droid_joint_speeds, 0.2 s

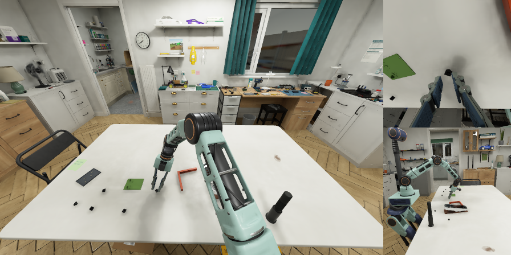R joints -19 56 12 82 20 57 18, 437 342 42, -39 30 -87, -13 -95 -27, 25. Torso joints 328. Base. Head 1 33. Camera 9 136 725, 84 1 -54, 1 -100 0

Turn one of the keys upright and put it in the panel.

[-0.28, -0.30, 0.00, 0.33, -0.56, -0.49, -0.63, 0.82, 0.000, 0.000, 0.000, 0.00, 0.00, 0.00]
